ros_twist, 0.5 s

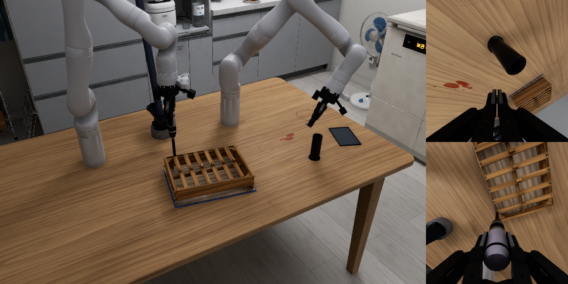R 286 -61 245, -1 1 -100, 86 -50 -1, 31. L 436 498 145, -6 -51 -86, 68 -65 34, 2. Camera 1466 -515 955, -74 39 -55, 48 88 -1

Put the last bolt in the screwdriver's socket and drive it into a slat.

right_twist: {linear: {x: 0.000, y: 0.001, z: -0.001}, angular: {x: 0.00, y: 0.00, z: 0.00}}
right_gripper: {position: 0.021}
left_twist: {linear: {x: -0.011, y: -0.115, z: 0.022}, angular: {x: -0.22, y: 0.51, z: 0.66}}
left_gripper: {position: 0.000}
